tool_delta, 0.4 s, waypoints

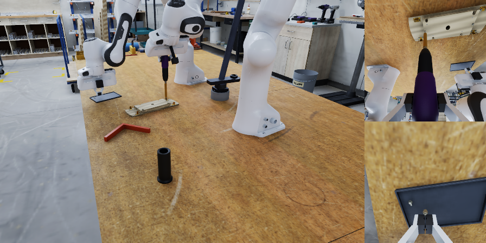R -454 476 1340, 0 100 1, 85 0 53, 2. L -84 272 1245, -22 88 43, -89 0 -45, 34. Camera 509, 0 44 90, 100 0 0

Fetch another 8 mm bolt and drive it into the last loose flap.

R500500500500500500498 L501498501500500500466
